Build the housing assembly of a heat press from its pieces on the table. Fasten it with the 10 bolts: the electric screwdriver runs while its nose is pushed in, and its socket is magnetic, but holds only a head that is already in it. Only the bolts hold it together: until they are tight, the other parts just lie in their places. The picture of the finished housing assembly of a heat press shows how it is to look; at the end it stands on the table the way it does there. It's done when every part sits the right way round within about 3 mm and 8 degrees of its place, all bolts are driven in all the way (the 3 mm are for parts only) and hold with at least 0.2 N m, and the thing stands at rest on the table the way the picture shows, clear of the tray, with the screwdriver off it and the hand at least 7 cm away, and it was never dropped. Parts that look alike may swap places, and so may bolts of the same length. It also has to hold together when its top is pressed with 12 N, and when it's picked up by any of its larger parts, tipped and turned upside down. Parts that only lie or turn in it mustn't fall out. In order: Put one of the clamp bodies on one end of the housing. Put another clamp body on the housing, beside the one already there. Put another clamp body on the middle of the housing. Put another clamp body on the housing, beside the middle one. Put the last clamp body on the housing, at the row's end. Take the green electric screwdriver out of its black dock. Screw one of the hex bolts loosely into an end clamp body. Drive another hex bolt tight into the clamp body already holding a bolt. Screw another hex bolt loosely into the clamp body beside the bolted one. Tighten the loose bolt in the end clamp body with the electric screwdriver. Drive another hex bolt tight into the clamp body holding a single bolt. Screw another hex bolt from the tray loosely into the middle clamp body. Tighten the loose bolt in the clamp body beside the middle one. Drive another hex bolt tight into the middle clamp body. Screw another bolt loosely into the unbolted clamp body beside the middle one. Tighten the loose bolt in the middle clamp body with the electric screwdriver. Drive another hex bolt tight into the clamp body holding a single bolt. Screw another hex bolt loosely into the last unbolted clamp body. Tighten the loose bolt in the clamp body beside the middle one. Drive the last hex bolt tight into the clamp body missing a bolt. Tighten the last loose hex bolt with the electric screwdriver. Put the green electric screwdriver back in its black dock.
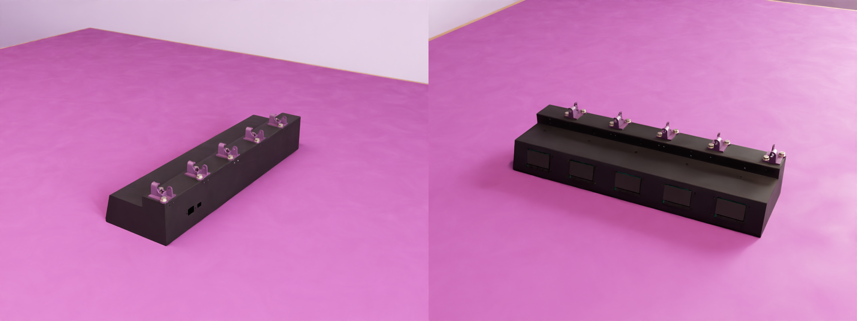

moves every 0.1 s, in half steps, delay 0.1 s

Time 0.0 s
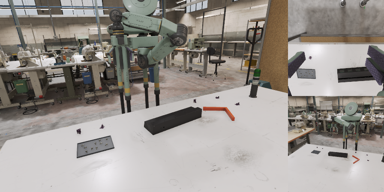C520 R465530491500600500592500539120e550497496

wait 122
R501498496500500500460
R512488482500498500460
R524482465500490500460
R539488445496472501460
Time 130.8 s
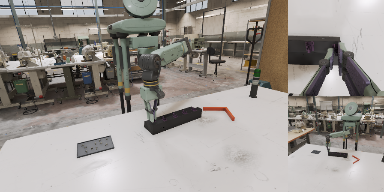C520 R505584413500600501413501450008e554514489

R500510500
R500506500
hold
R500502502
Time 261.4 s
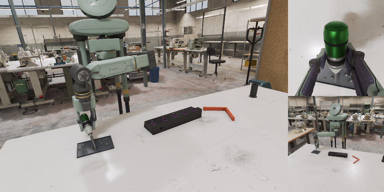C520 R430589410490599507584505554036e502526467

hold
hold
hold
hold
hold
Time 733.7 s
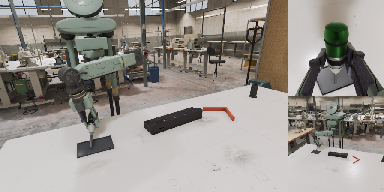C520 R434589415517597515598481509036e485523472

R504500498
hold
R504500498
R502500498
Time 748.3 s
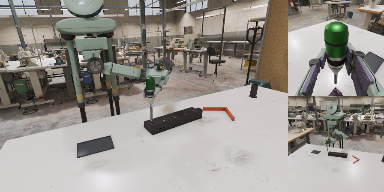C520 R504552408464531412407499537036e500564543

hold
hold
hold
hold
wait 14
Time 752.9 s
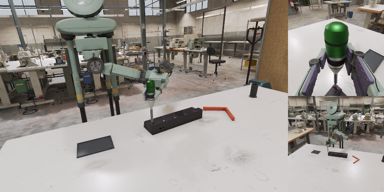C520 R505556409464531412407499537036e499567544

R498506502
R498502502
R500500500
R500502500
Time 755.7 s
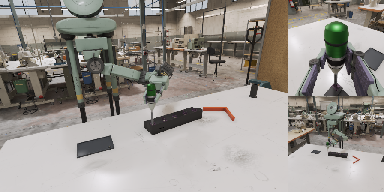C520 R505559409464531412407499537036e498569544

R498504500
R498506500
R500508500
R500508500
R500508500
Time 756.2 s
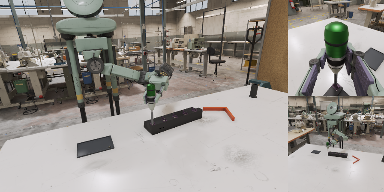C520 R505559410464530412407499537036e498570544

hold
R500508500
hold
hold
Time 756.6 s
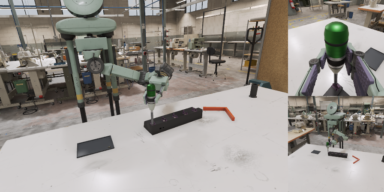C520 R505559410464530412407499537036e497570544

hold
hold
R500508500
hold
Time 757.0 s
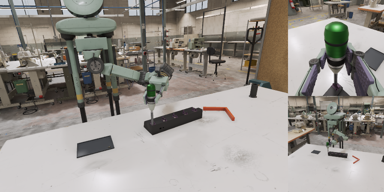C520 R505560410464530412407499537036e497570545

hold
hold
hold
hold
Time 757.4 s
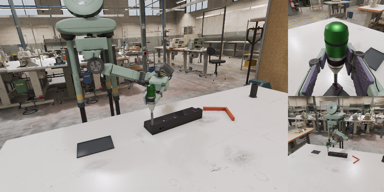C520 R505560410464530412407499537036e497570545

R500502500
R500498500
hold
hold
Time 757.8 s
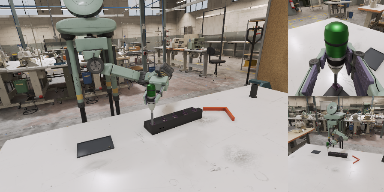C520 R505559410464530412407499537036e498570544

hold
hold
hold
hold
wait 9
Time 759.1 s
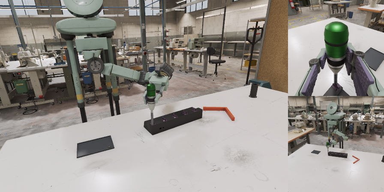C520 R505559410464530412407499537036e498570544

hold
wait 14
R498502496505500495500
R490502487513500490500
R486502482518500486500
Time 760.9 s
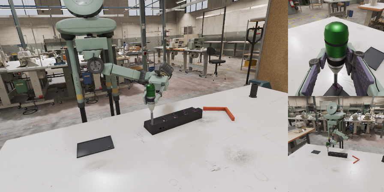C520 R504559409465533413407500537036e498569544

R481504478520500481500
R481506478520500481500
R481506478522500481500
R481506478520500483500
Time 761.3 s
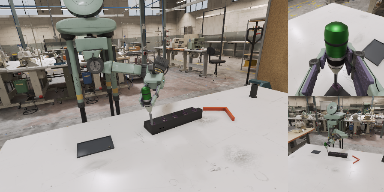C520 R500560404470551419408506538036e502556540

R483506480518500484500
R486504484514500486500
R489498489509500491500
R491492491505500495500
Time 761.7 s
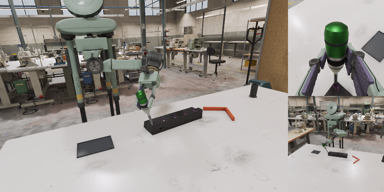C520 R497561400477564427409511539036e505543534

R493484491504500498500
R506478501496500502500
R527472519487500510500
R549468534480500517500
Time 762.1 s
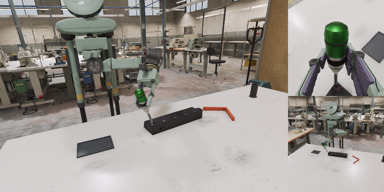C520 R497558400477564427409511539036e505540532

R562466544475500521500
R567472548471500524500
R567482548473500524500
R553492540478500519500
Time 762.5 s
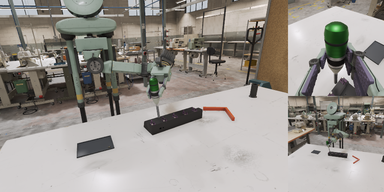C520 R511552409468544416407504537036e503553541

R540498529484500514500
R524500517489500509500
hold
hold
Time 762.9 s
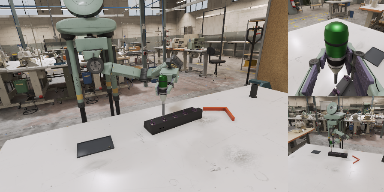C520 R518552415464531412407499537036e500564543

R500498500
hold
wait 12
R500502502
R501506504
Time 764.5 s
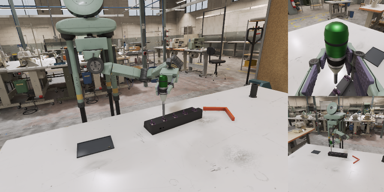C520 R518552415464532412407499537036e500564543

R501508504
R501510504
R501510504
R501508506
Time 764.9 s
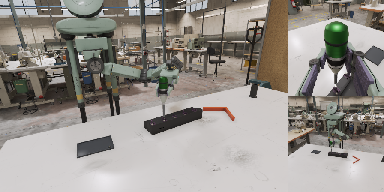C520 R519554416464532412407499537036e499565544

R501508506
R501508504
R500508502
R500508502
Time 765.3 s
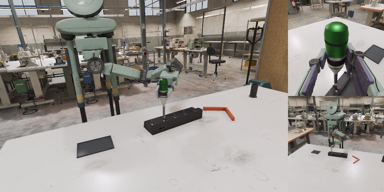C520 R519556417464532412407499537036e499567545

R500508500
R500508500
R500506500
R500504502
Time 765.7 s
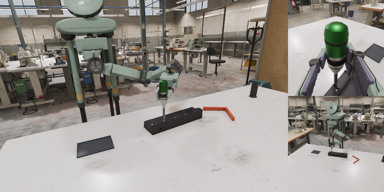C520 R519558416464532412407499537036e498568545

R500504502
R500504500
R500506500
R500508500
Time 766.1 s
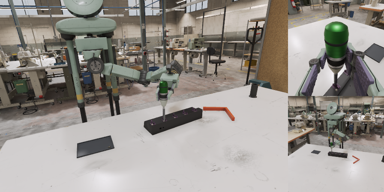C520 R519559417464531412407499537036e498569545

R500508500
R500508500
hold
R500506500
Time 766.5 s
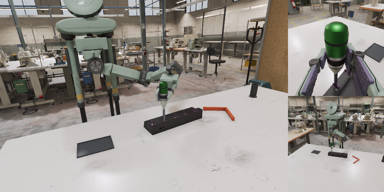C520 R519560417464531412407499537036e498569545

R500508500
R500508498
R500508498
hold
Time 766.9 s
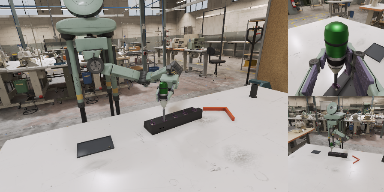C520 R519560417465531412407499537036e497570545

hold
hold
R500508500
hold
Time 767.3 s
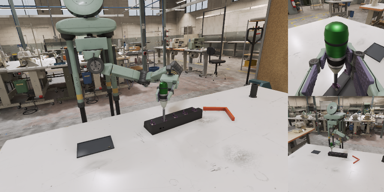C520 R519560417465531412407499537036e498570545

hold
hold
hold
hold
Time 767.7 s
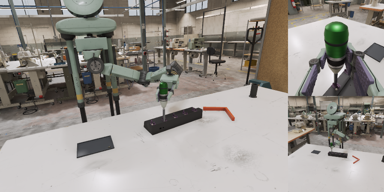C520 R519560417465531412407499537036e497570545

hold
R500508500
hold
hold
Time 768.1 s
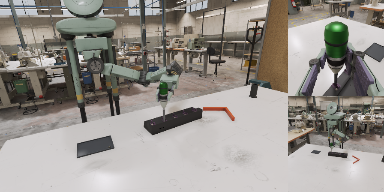C520 R519560417465531412407499536036e497570545

hold
hold
hold
hold
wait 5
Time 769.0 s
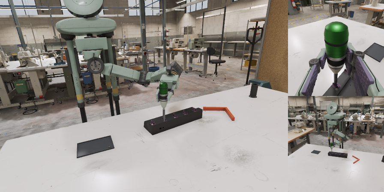C520 R519560417465531412407499537036e497570545

R500502500
R502498500
hold
R500502500
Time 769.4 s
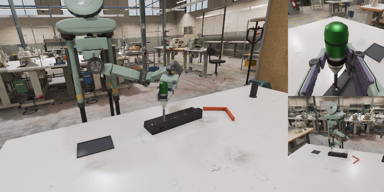C520 R519560417464531412407499537036e498570545

R500502500
hold
hold
hold
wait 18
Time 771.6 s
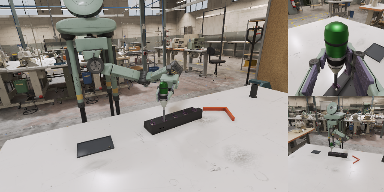C520 R519560417464531412407499537036e498569545

hold
hold
hold
hold
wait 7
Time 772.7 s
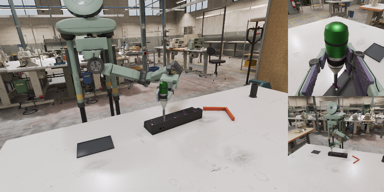C520 R519560417464531412407499537036e498569545

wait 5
R496502497504500498500
R489500489511500491500
R484500482518500486500
R481502478520500483500
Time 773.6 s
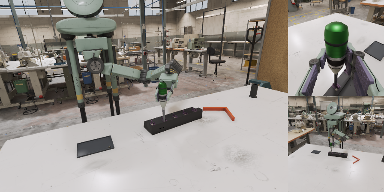C520 R517560415466537414407501537036e499567545

R481504478520500483500
R479506478520500483500
R481506480520500483500
R482506482518500484500
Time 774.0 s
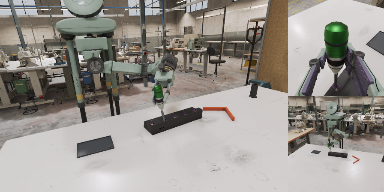C520 R513561410472555421408508538036e503555542

R486502484515500488500
R488498487511500493500
R491492489507500495500
R491486491503500496500
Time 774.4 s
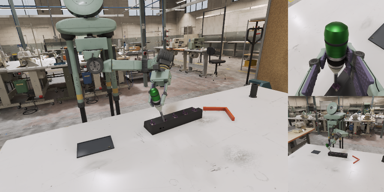C520 R510562407477565428409511539036e504545537

R491480491506498497500
R491472491512492498500
R487476490520482499500
R482492482530470500500
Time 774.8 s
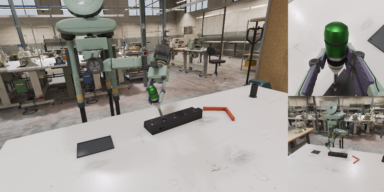C520 R508557405482571432407510536036e505538534

R477512477535458506500
R475524477532448512500
R477528479526440515500
R477532479521436520500
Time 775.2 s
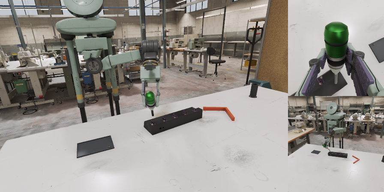C520 R503561400497585447400499504036e504522523

R477534479515430522500
R481536480509426525500
R482536482505424526500
R484536484503424526500
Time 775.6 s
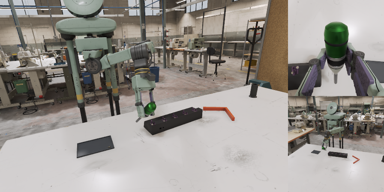C520 R499569395507591458414484451036e501514512

R484536486500422528500
R486536488497422527500
R487538490495424527500
R489538489495430525500
